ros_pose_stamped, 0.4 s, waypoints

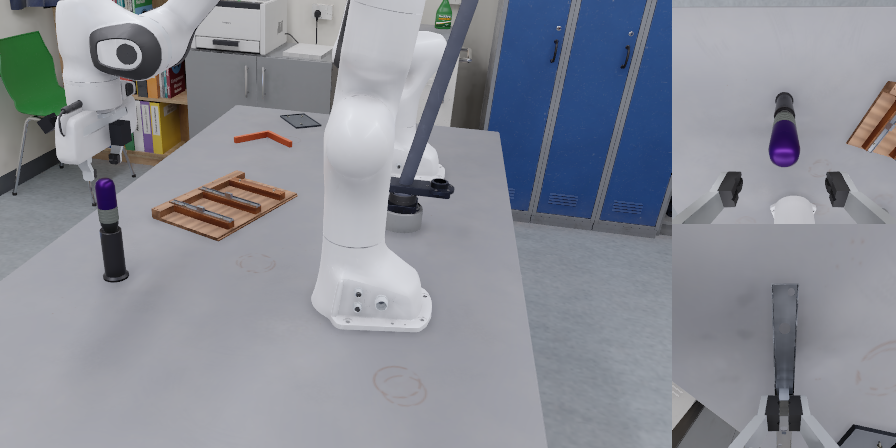R 194 -731 56, 0 2 -100, 55 83 1, 7. L 511 397 231, 0 0 -100, 0 -100 0, 70. Camera -71 1325 632, 15 -89 -44, -98 -19 5
right_pose: {position: {x: 0.1940, y: -0.7311, z: 0.0562}, orientation: {x: -0.290, y: -0.957, z: -0.008, w: 0.002}}
right_gripper: {position: 0.0068}
left_pose: {position: {x: 0.5111, y: 0.3967, z: 0.2308}, orientation: {x: 1.000, y: -0.002, z: -0.001, w: 0.001}}
left_gripper: {position: 0.0700}

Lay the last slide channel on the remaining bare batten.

right_pose: {position: {x: 0.3255, y: -0.6497, z: 0.0818}, orientation: {x: -0.261, y: -0.965, z: -0.008, w: 0.002}}
right_gripper: {position: 0.0000}
left_pose: {position: {x: 0.5110, y: 0.3968, z: 0.2308}, orientation: {x: 1.000, y: -0.002, z: 0.000, w: 0.001}}
